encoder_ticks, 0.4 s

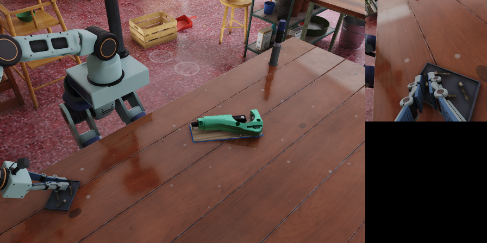R joints 83 67 30 70 -1 87 -142, 305 -358 26, 8 72 -68, 99 -11 0, 11. Torso joints 279. Base. Camera 1043 -471 880, -56 49 -68, 66 75 0
2989,2807,2394,2847,2033,3036,429,11,279,0,0,2048

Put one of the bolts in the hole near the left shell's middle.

2990,2799,2396,2852,2035,3039,432,6,280,0,0,2048
